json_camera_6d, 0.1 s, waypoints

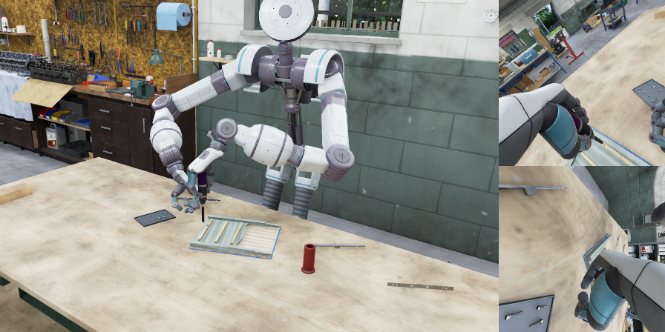R -279 192 1866, -22 91 -35, 97 25 4, 0, tips 24 43 133, 27 73 135, 8 55 93. L -182 96 1694, 1 94 35, 73 -25 64, 23, tips 22 -30 152, 34 -74 154, 9 -75 155. Base. Camera 1608, 3 -94 -33
{"right": {"position": [-0.279, 0.192, 1.866], "rotation": [-0.128, 0.326, 0.937, 0.966, 0.255, 0.044], "gripper": 0.000, "thumb": [0.024, 0.043, 0.133], "index": [0.027, 0.073, 0.135], "middle": [0.008, 0.055, 0.093]}, "left": {"position": [-0.182, 0.096, 1.694], "rotation": [-0.688, -0.246, 0.683, 0.726, -0.249, 0.642], "gripper": 0.023, "thumb": [0.022, -0.030, 0.152], "index": [0.034, -0.074, 0.154], "middle": [0.009, -0.075, 0.155]}, "base": [0.000, 0.000, 0.000]}

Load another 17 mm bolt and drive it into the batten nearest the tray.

{"right": {"position": [-0.288, 0.190, 1.867], "rotation": [-0.304, 0.208, 0.930, 0.943, 0.203, 0.263], "gripper": 0.000, "thumb": [0.024, 0.044, 0.133], "index": [0.027, 0.072, 0.135], "middle": [0.008, 0.055, 0.092]}, "left": {"position": [-0.179, 0.101, 1.693], "rotation": [-0.688, -0.247, 0.683, 0.726, -0.249, 0.641], "gripper": 0.008, "thumb": [0.025, -0.066, 0.139], "index": [0.031, -0.059, 0.148], "middle": [0.007, -0.055, 0.145]}, "base": [0.000, 0.000, 0.000]}
